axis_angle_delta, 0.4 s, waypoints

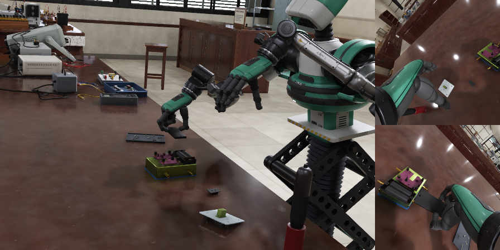R 561 -76 94, 1 1 -100, 100 8 1, 23, tips 16 21 107, 17 72 107, 6 45 63, -10 43 56, -22 41 51. L 519 295 277, 0 0 -100, -100 0 0, 96, tips 15 12 123, 21 -106 124, 4 -106 125, -13 -107 122, -28 -104 102. Base. Camera 1100 1374 540, -36 -89 -26, -93 36 8

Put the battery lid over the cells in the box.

right position: -0.2 8.0 -1.0; rotation: 0.47 -0.87 0.12 0.5; gripper: 0.8; thumb: 0.1 1.5 -0.5; index: 0.2 -1.4 -0.5; middle: 0.0 0.0 0.0; ring: 0.0 0.0 0.0; little: 0.0 0.0 0.0
left position: 0.0 0.0 0.0; rotation: -0.04 -0.72 -0.69 0.1
base: 0.0 0.0 0.0
